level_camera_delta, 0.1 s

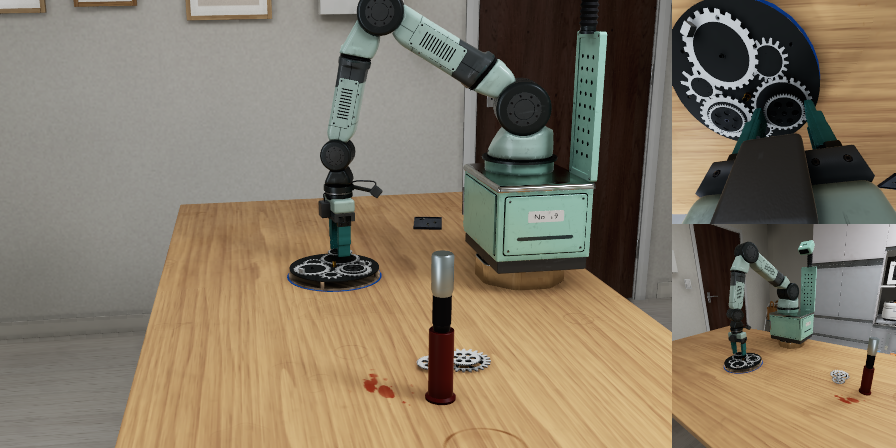R 0 543 1797, 0 100 -1, -27 1 96, 57. Camera 594, 0 26 97, 100 2 0

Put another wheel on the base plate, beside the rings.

R500502500500500500490
